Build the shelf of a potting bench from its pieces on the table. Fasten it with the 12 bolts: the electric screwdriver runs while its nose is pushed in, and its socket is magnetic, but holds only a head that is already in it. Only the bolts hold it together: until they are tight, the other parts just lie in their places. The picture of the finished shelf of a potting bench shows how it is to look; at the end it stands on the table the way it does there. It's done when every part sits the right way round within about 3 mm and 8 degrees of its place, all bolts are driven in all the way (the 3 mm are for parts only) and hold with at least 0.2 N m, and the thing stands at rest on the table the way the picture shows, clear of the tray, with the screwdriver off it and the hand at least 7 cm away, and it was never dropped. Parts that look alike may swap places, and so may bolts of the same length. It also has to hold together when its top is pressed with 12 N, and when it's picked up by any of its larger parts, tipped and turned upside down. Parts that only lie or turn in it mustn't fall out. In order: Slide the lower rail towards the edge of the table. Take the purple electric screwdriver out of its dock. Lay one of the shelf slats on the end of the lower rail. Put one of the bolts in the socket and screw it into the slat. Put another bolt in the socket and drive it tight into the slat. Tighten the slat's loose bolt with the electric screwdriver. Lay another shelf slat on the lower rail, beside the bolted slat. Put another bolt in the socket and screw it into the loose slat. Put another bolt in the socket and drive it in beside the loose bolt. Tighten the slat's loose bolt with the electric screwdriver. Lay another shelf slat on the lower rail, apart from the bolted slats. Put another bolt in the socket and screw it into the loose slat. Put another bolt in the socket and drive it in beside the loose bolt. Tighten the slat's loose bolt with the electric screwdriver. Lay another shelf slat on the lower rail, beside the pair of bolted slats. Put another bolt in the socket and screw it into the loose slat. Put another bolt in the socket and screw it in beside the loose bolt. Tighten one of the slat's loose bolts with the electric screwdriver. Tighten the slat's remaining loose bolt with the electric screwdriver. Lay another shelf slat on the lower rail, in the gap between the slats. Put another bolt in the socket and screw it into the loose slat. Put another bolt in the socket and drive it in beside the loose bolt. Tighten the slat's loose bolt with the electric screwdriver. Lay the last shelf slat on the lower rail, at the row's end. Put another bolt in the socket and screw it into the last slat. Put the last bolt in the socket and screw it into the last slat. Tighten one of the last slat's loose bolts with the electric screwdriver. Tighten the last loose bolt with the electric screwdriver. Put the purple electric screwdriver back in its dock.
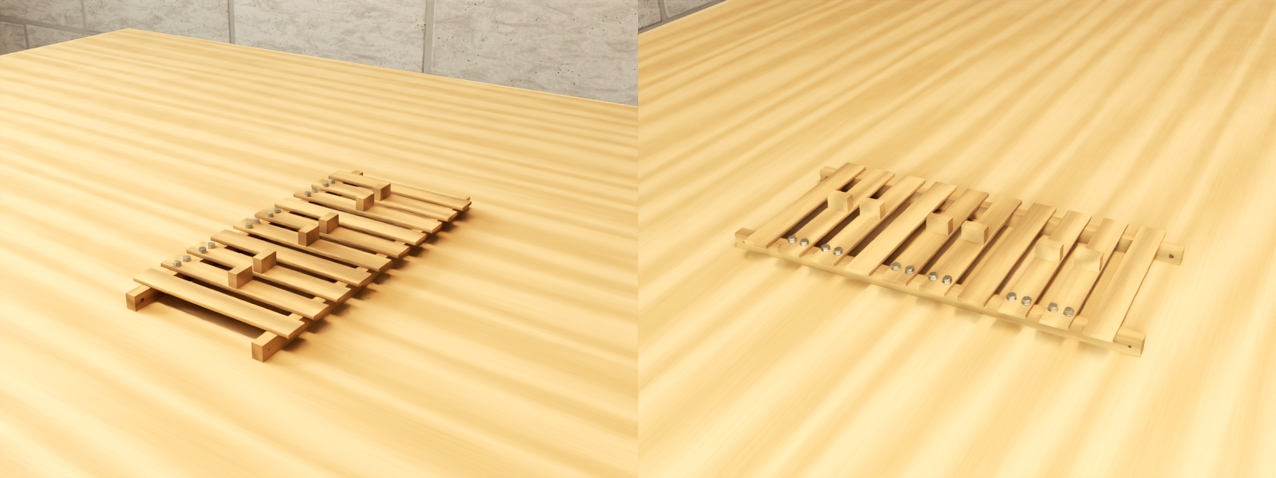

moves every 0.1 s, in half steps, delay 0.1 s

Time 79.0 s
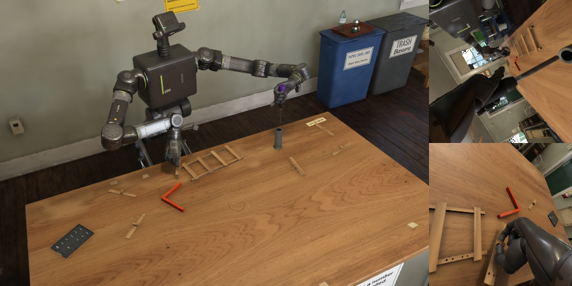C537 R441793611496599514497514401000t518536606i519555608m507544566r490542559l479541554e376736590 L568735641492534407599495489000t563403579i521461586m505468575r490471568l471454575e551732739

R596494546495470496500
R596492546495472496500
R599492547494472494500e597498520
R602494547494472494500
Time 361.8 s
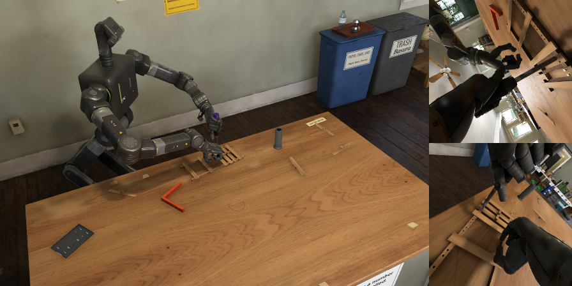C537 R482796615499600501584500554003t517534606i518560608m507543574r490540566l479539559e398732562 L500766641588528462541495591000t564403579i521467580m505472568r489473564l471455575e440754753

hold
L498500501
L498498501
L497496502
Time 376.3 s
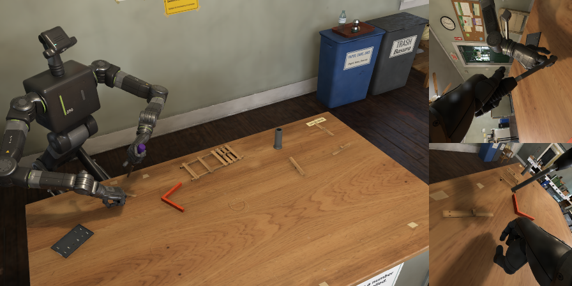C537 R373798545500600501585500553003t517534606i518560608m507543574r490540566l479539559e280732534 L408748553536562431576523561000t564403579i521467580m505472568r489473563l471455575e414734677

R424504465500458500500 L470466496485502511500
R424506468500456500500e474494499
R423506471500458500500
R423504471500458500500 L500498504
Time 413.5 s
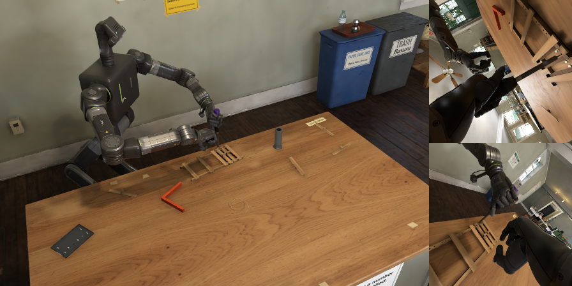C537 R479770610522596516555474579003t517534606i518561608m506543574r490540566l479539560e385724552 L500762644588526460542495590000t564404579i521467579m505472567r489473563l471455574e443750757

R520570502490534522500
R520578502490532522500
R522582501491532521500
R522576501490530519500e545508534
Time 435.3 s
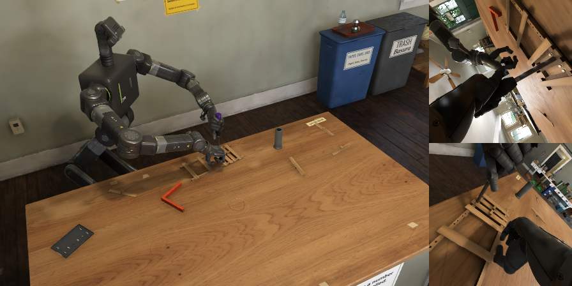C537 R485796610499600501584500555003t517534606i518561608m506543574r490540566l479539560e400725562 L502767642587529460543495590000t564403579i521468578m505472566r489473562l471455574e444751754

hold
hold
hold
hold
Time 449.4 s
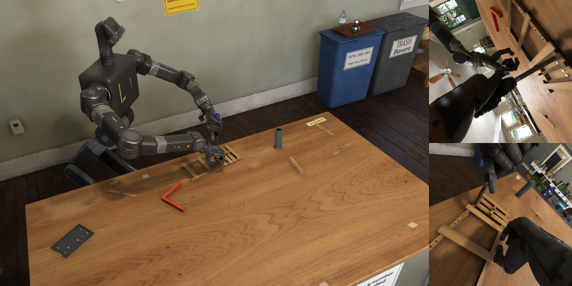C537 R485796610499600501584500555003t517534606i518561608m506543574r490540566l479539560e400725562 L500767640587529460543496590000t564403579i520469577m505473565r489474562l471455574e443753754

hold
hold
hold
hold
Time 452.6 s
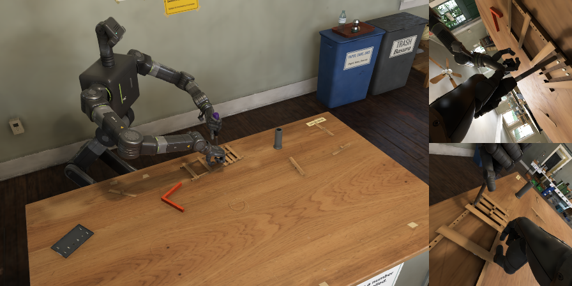C537 R485796609499600501584500555003t517534606i518561608m506543574r490540566l479539560e400725562 L499766641588527460542496590000t564403579i521469577m505473565r489474561l471455574e442754754

hold
hold
hold
hold
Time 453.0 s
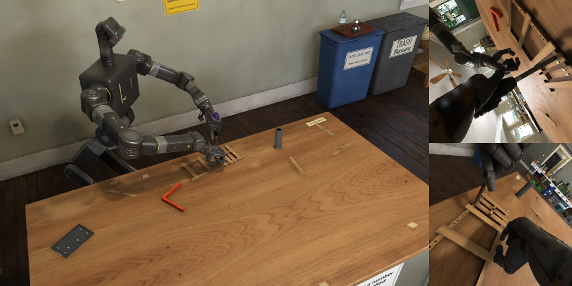C537 R485796609499600501584500555003t517534606i518561608m506543574r490540566l479539560e400725562 L499766641588527460542496590000t564403579i521469577m505473565r489474561l471455574e442754754

hold
hold
L501500497504500502500
L507502492508500507500
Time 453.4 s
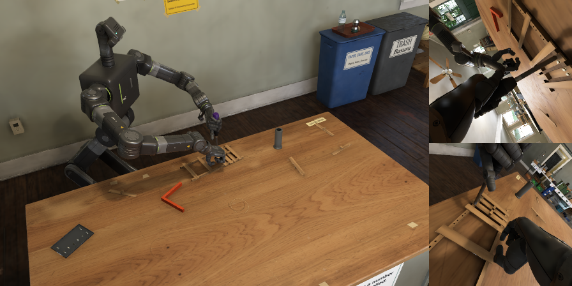C537 R485796609499600501584500555003t517534606i518561608m506543574r490540566l479539560e400725562 L499766641588527460542495590000t564403579i521469577m505473565r489474561l471455574e442754754

L511504480516500512500
L516508472522500515500
L519512468526500517500
L520516467528500521500
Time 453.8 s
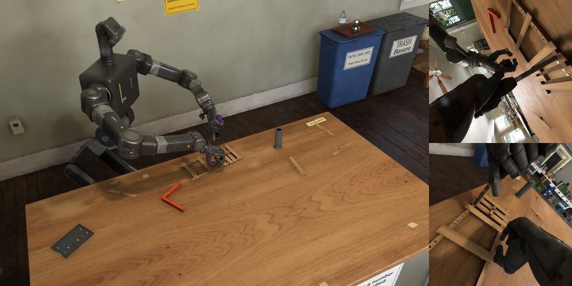C537 R485796610499600501584500555003t517534606i518561608m506543574r490540566l479539560e400725562 L502768637585539464543488590000t564403579i521469577m505473565r489474561l471455574e447749750

L523520468528500521500
L523522468528500521500
L521522472527500519500
L517522474524500518500
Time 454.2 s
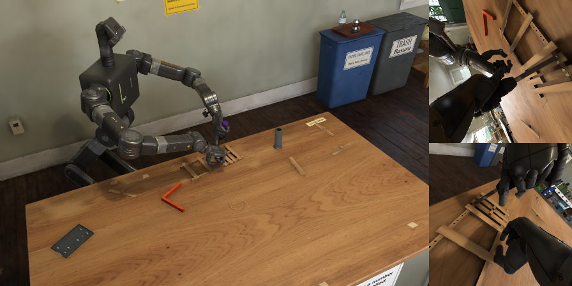C537 R485796609499600501584500555003t517534606i518561608m506543574r490540566l479539560e400725562 L507773631578557474545478586000t564403579i521469576m505473565r489474561l471455574e453740737

L514516480520500514500
L509510488512500509500
L502496496505500504500
L499482503
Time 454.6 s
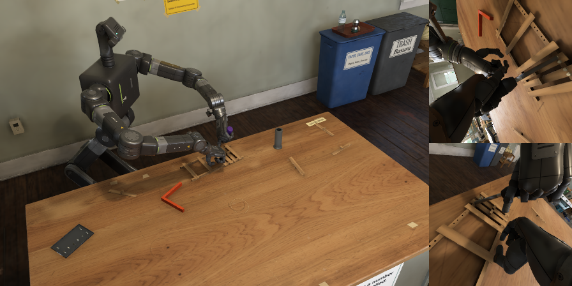C537 R485796609499600501584500555003t517534606i518561608m506543574r490540566l479539560e400725562 L509776627572567482548471583000t564403579i521469576m505473565r489474561l471455574e455735725

L498466504
L499454503
L498458501
L498466501
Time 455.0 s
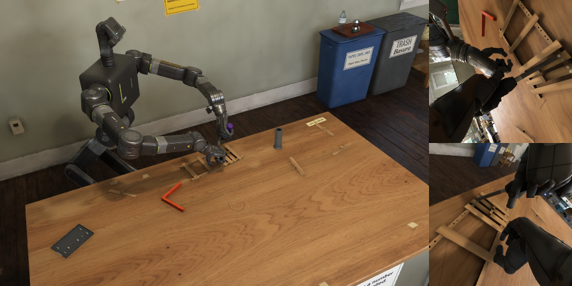C537 R485796609499600501584500555003t517534606i518561608m506543574r490540566l479539560e400725562 L509771627572566481548471583000t564403579i521469576m505473565r489474561l471455574e456733725

L498478501
hold
hold
hold
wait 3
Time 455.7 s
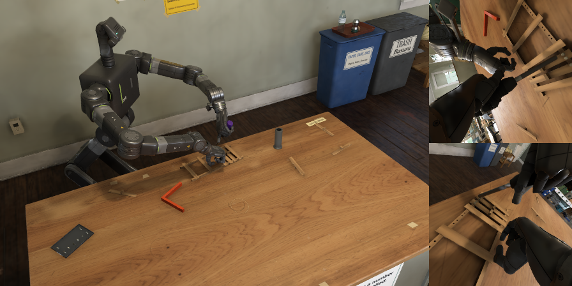C537 R485796609499600501584500555003t517534606i518561608m506543574r490540566l479539560e400725562 L509768627573566481548472583000t564403579i521469576m505473565r489474561l471455574e456731725

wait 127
R497496502t500499500
R488496500500494500500
R475496496500486500500t500498500i499502500
R457498490500476500500t500498500
R442498488500466500500t500497500i499503500 L497496502
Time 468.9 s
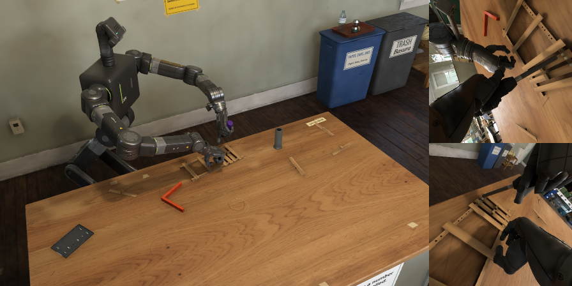C537 R483796609499600501580500560005t517533606i518561608m506543574r490540566l479539560e399725561 L509768627573566481548472583000t564403579i521469576m505473565r489474561l471455574e456731725

R434498485500462500500
R431496485500460500500
R431498485500460500500e461502476
R431496485500460500500t500499500
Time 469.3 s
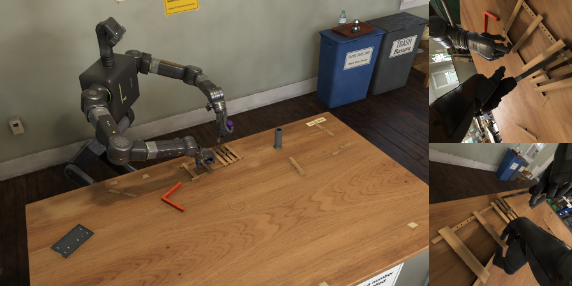C537 R470796605500600500562500578008t517530606i518564608m506543574r490540566l479539560e390726555 L509768627573566481548471583000t564403579i521469576m505473565r489474561l471455574e456731725

R431496485501460502500
R428498484501460502500
R428500484500460500500
R425502486500460500500
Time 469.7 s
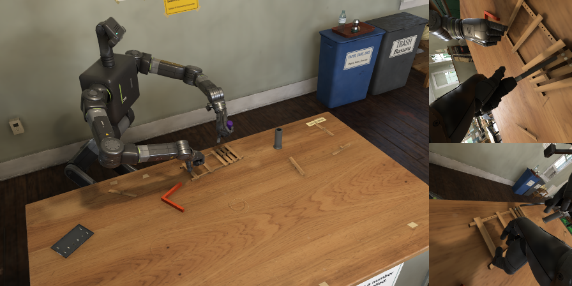C537 R457796602500600501539499592009t517530606i518564608m506543574r490540566l479539560e382727551 L509768627573566481548472583000t564403579i521469576m505473565r489474561l471455574e456731725

R427500487500460500500
R427498487499460503500e472490488
R429498486499460503500
R431498485500460500500
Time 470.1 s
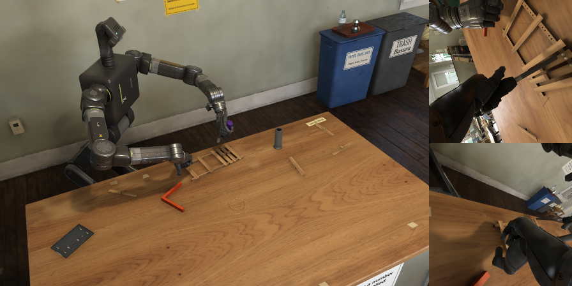C537 R443796599500600500513500599009t517530606i518564608m506543574r490540566l479539560e375726548 L509768627573566481548472583000t564403579i521469576m505473565r489474561l471455574e456731725

R428500484500460500500
R430498483500460500500
R430498483499460503500
R431500485499460503500
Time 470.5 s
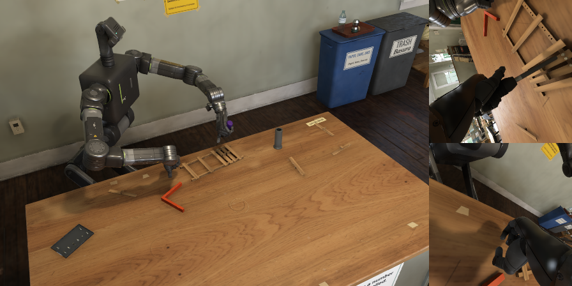C537 R429796595500600501485499599009t517530606i518564608m506543574r490540566l479539560e368725546 L509768627573566481548472583000t564403579i521469576m505473565r489474561l471455574e456731725

R433502484498460501500
R433504484500460500500
R434502483500460500500
R434502483501460502500e478488494
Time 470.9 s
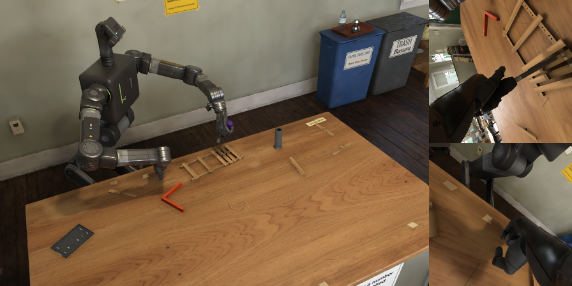C537 R416797591500600500459500591009t517530606i518564608m506543574r490540566l479539560e363724544 L509768627573566481548472583000t564403579i521469576m505473565r489474561l471455574e456731725

R431498485498460501500
R431496485498460501500
R432496486498460501500
R434500485501462502500
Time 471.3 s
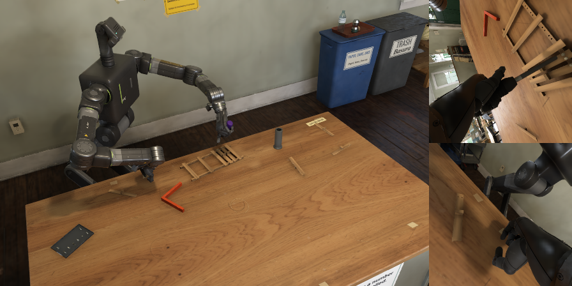C537 R403797588500600500435500576009t517530606i518564608m506543574r490540566l479539560e357721543 L509768627573566481548472583000t564403579i521469576m505473565r489474561l471455574e456731725

R431500485500462500500
R430498483500460500500
R427498482498460501500
R428498484498460501500
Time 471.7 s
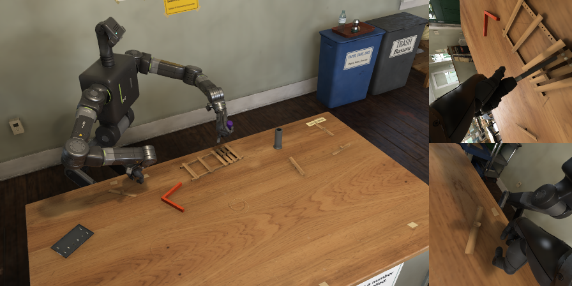C537 R389797584500600500417500556009t517530606i518564608m506543574r490540566l479539560e350719542 L509768627573566481548472583000t564403579i521469576m505473565r489474561l471455574e456731725

R431498485498462501500
R439496487500466500500
R453496490501472502500
R469498495500482500500
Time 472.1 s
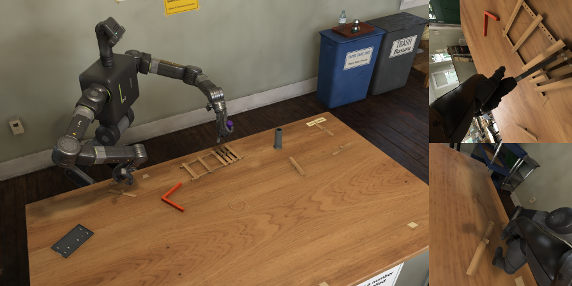C537 R377797581500600500406500534009t517530606i518564608m506543574r490540566l479539560e342717542 L509768627573566481548472583000t564403579i521469576m505473565r489474561l471455574e456731725

R485498497498492501500
R494498501
hold
hold
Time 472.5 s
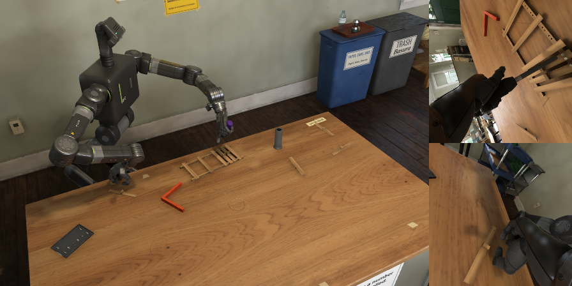C537 R374797580500600500404500529009t517530606i518564608m506543574r490540566l479539560e340716543 L509768627573566481548472583000t564403579i521469576m505473565r489474561l471455574e456731725

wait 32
R500500500
R501506495500498500500
R502514487
R503520482
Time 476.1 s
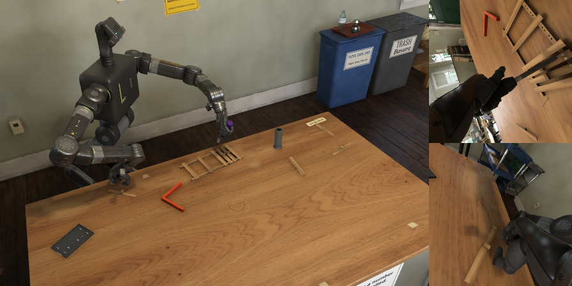C537 R374798580499600500404500529009t517530606i518564608m506543574r490540566l479539560e340716543 L509768627573566481548472583000t564403579i521469576m505473565r489474561l471455574e456731725

R504524479
R503524485
R499520491
R498518497
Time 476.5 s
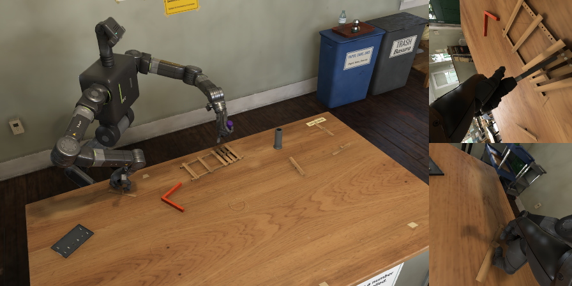C537 R375803576499600500404499528009t517530606i518564608m506543574r490540566l479539560e341717543 L509768627573566481548471583000t564403579i521469576m505473565r489474561l471455574e456731725

R497514499
R498510501
R499502503
hold
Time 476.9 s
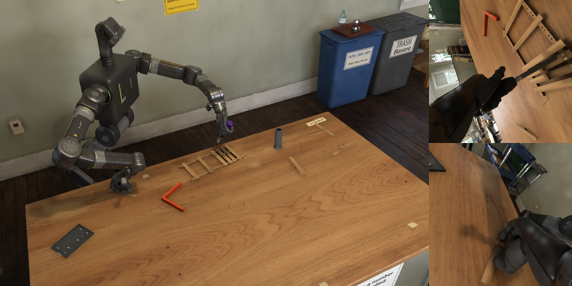C537 R375806575499600500404499528009t517530606i518564608m506543574r490540566l479539560e342718543 L509768627573566481548472583000t564403579i521469576m505473565r489474561l471455574e456731725

Rt500502500i500497500
Rt500505500i500495500
Ri501495500
Ri501495500
Rt500502500i500496500
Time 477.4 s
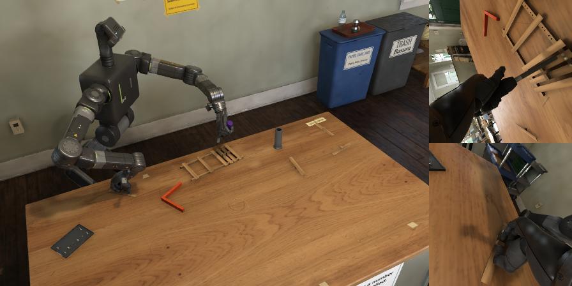C537 R375806576499600500404500528003t517533606i518560608m506543574r490540566l479539560e342718543 L509768627573566481548472583000t564403579i521469576m505473565r489474561l471455574e456731725

Ri500497500
Rt500498500i500499500
Rt501500499i501498498m500501499r500500499l500500499
Rm500500497r500500497l500500497
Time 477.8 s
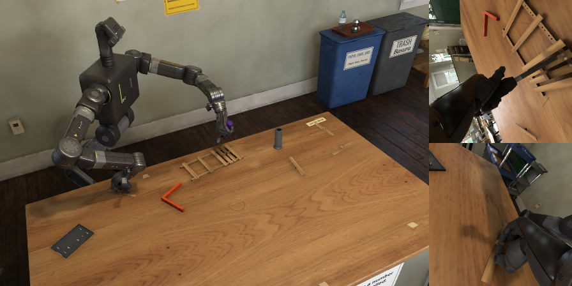C537 R375806576499600500404500528001t517534606i519557608m506543574r490540566l479539560e342718543 L509768627573566481548472583000t564403579i521469576m505473565r489474561l471455574e456731725

Rt500503499i500496499l501500497
Rm500500497r500500497
R498490501m500500497r500500497l501501498
R498480501t500503499m500500497l500500498
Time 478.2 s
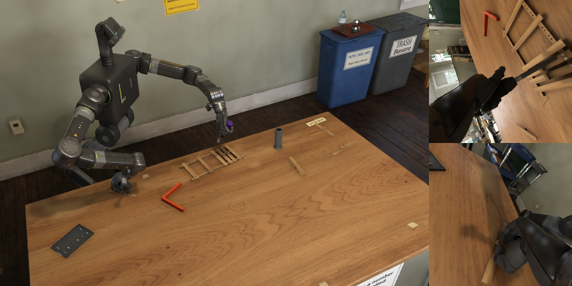C537 R375806576499600500404500528000t517535606i519555608m506543570r490540562l479539557e342718543 L509768627573566481548472583000t564403579i521469576m505473565r489474561l471455574e456731725

R499466503i501497499m500500497r500501498l500500498
R498456504m500501498l500501498
R499454503r499501499
R501462502i500497498r499501499
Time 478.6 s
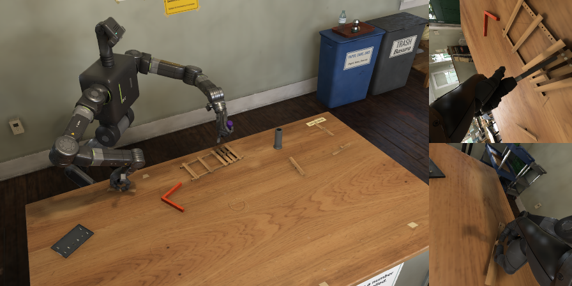C537 R375800576500600500404500528000t517535606i519554608m506544567r491541560l479540554e340716543 L509768627573566481548472583000t564403579i521469576m505473565r489474561l471455574e456731725

R503476501t501503499
R498490501
hold
hold
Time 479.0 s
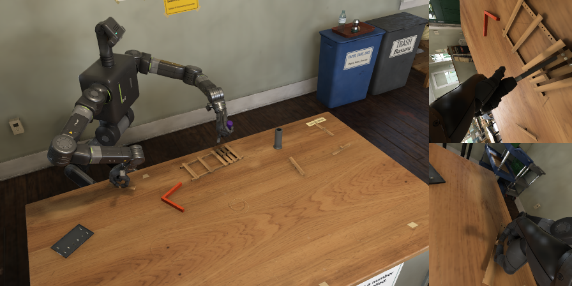C537 R375796575499600500404500528000t518535606i519554608m506544567r490542559l479541553e338715543 L509768627573566481548472583000t564403579i521469576m505473565r489474561l471455574e456731725

hold
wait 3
R511496507500502500500
R529494513500506500500
R555492526500512500500
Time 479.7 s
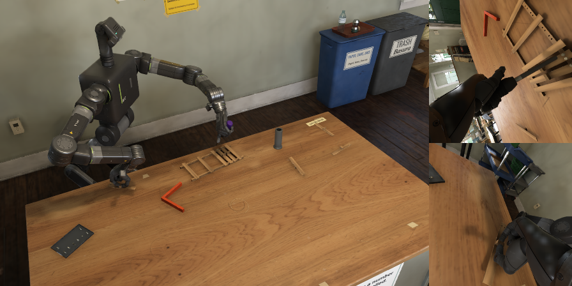C537 R376796576499600500404499529000t518535606i519554608m506544567r490542559l479541553e339715543 L509768627573566481548471583000t564403579i521469576m505473565r489474561l471455574e456731725

R575492533500518500500e569518499
R592494539500522500500
R600496541499522498500t500503499
R601494546500522500500
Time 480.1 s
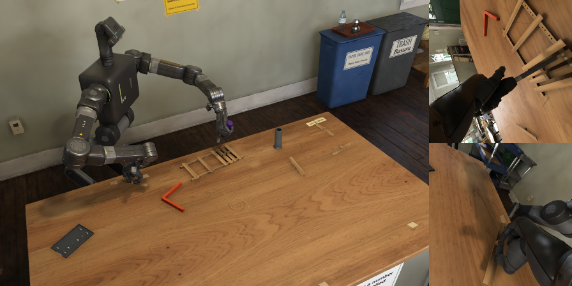C537 R392795582499600500409499541000t518535606i519554608m506544567r490542559l479541553e351719542 L509768627573566481548472583000t564403579i521469576m505473565r489474561l471455574e456731725

R603488549499522498500
R602488547499522498500e588516520
R602492547499522498500i501496498
R600494544500522500500
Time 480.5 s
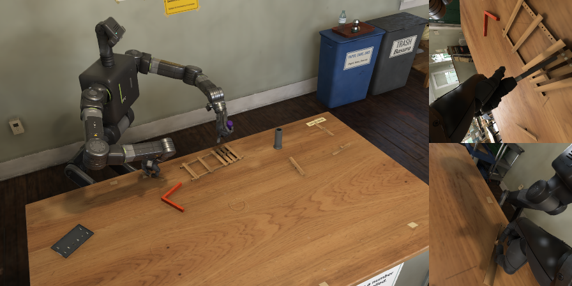C537 R412794591499600499416499554000t517535606i519554608m506544567r490542559l479541553e369724546 L509768627573566481548471583000t564403579i521469576m505473565r489474561l471455574e456731725

R600492544502522499500
R599494542501522497500
R600496544501522497500i500497498e576508544
R601494546499522498500
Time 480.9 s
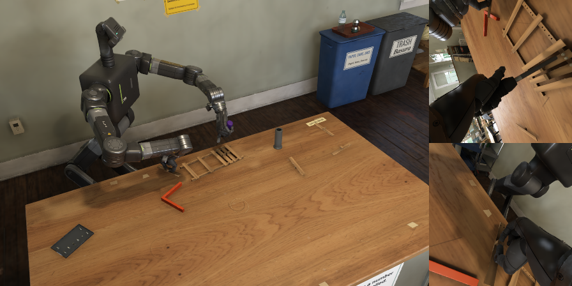C537 R432793599499600500425499566000t517535606i519554608m506544567r490542559l479541553e385727552 L509768627573566481548471583000t564403579i521469576m505473565r489474561l471455574e457731725

R602490547499524498500
R602492547499522498500
R599494547499522498500
R593498541499522498500
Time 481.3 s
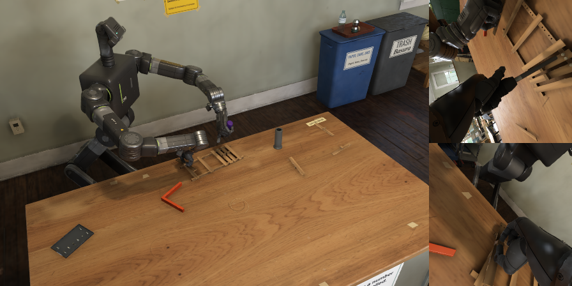C537 R453792608499600500436499577000t517535606i519554608m506544567r490542559l479541553e400728563 L509768627573566481548471583000t564403579i521469576m505473565r489474561l471455574e456731725

R582504538499520498500e559502565
R556516525499512498500
R527528514
R504528502499502498500
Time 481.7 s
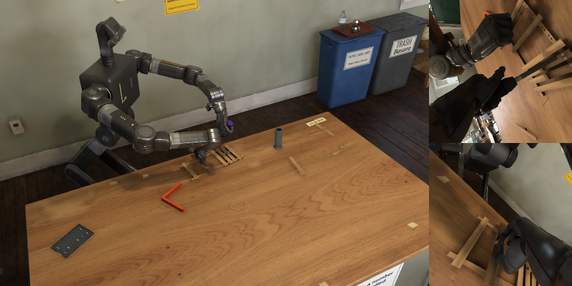C537 R467794614498600500445499583000t517535606i519554608m506544567r490542559l479541553e412729576 L509768627573566481548472583000t564403579i521469576m505473565r489474561l471455574e456731725

hold
hold
hold
hold
